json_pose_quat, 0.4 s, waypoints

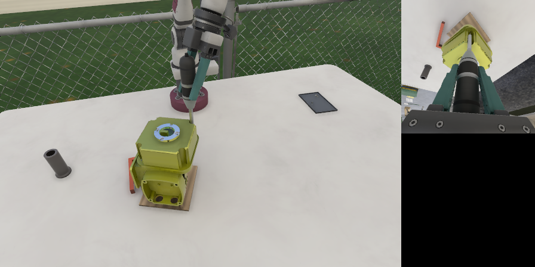R 397 -58 288, 17 -38 -91, 92 40 1, 36. Camera 866 -125 561, -74 15 -65, 22 97 -4
{"arm": {"position": [0.397, -0.058, 0.288], "rotation": [0.180, 0.536, 0.817, -0.114], "gripper": 0.036}}

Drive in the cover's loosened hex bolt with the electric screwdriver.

{"arm": {"position": [0.394, -0.059, 0.289], "rotation": [0.180, 0.535, 0.818, -0.113], "gripper": 0.000}}
